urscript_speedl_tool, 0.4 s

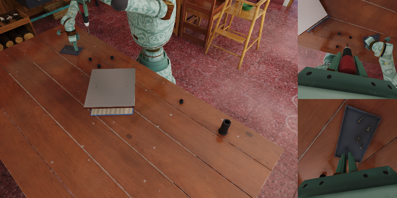R -542 938 1357, 0 100 0, -27 0 96, 8. L -392 617 1257, 0 100 0, -76 0 65, 37. Base. Camera 972, -1 74 67, 100 1 0

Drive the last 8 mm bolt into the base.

speedl(in_tool([0.011, 0.002, 0.032, 0.00, 0.00, 0.00]), a=5) # right
rq_move(234) # right
speedl(in_tool([0.000, 0.000, 0.000, 0.00, 0.00, 0.00]), a=5) # left
rq_move(255) # left
set_base([0.000, 0.000, 0.000])
